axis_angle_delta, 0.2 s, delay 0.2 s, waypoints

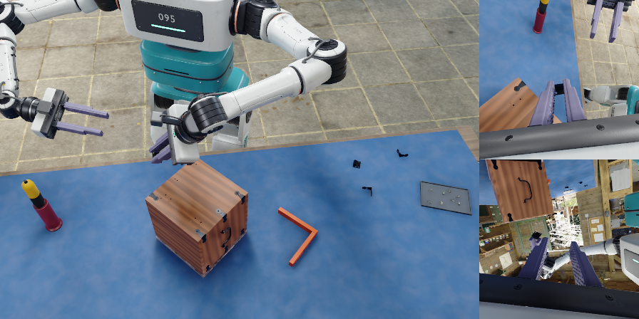R 411 -106 268, -12 99 -10, -94 -8 33, 42. L 481 91 287, -7 -61 -79, -80 -43 41, 17. Base. Camera 1058 482 1091, -60 -18 -78, -29 96 1

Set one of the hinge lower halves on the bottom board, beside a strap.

right position: 0.0 0.0 0.0; rotation: -0.35 -0.79 0.51 0.1
left position: 3.4 3.9 -0.2; rotation: 0.80 0.23 0.56 14.9; gripper: 0.0
base: 0.0 0.0 0.0
